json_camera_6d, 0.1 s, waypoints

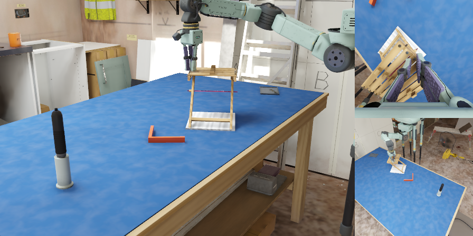R 58 -210 1584, 3 95 31, -59 -24 77, 12. Base. Camera 529, -1 -95 -32
{"arm": {"position": [0.058, -0.210, 1.584], "rotation": [-0.810, 0.207, -0.549, -0.585, -0.239, 0.775], "gripper": 0.012}, "base": [0.000, 0.000, 0.000]}

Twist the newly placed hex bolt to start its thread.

{"arm": {"position": [0.056, -0.210, 1.585], "rotation": [-0.594, 0.274, -0.757, -0.804, -0.168, 0.570], "gripper": 0.012}, "base": [0.000, 0.000, 0.000]}
